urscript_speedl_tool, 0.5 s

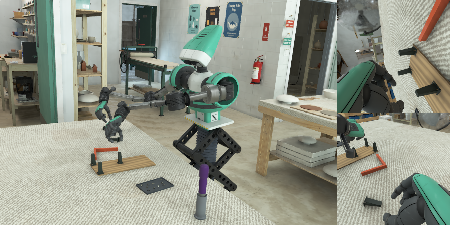R -362 572 1932, 51 80 -31, -53 0 -85, 19, tips 15 23 125, 15 71 126, 6 43 74, -10 40 66, -21 39 60. L -247 563 1546, 42 58 -70, 86 -2 51, 20, tips 15 -23 125, 15 -71 126, 6 -44 74, -10 -40 66, -21 -39 60. Base. Camera 686, 1 25 97, 100 -5 0

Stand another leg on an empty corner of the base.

speedl(in_tool([-0.033, 0.063, 0.055, 0.13, 0.25, -0.15]), a=5) # right
rq_move(204) # right
set_thumb([0.000, 0.000, 0.000]) # right
set_index([0.000, 0.000, 0.000]) # right
set_middle([0.000, 0.000, 0.000]) # right
set_ring([0.000, 0.000, 0.000]) # right
set_little([0.000, 0.000, 0.000]) # right
speedl(in_tool([0.000, 0.000, 0.000, 0.00, 0.00, 0.00]), a=5) # left
rq_move(203) # left
set_thumb([0.000, 0.000, 0.000]) # left
set_index([0.000, 0.000, 0.000]) # left
set_middle([0.000, 0.000, 0.000]) # left
set_ring([0.000, 0.000, 0.000]) # left
set_little([0.000, 0.000, 0.000]) # left
set_base([0.000, 0.000, 0.000])
